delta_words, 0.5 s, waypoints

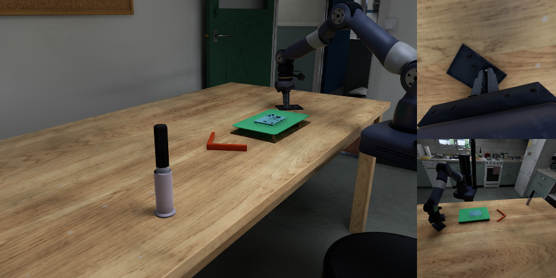R 362 401 1631, 8 100 -5, -51 0 -86, 8. Base. Camera 417, 0 33 95, 100 1 0

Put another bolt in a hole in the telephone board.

R right 0 tipaway 0 close 5 B500500500
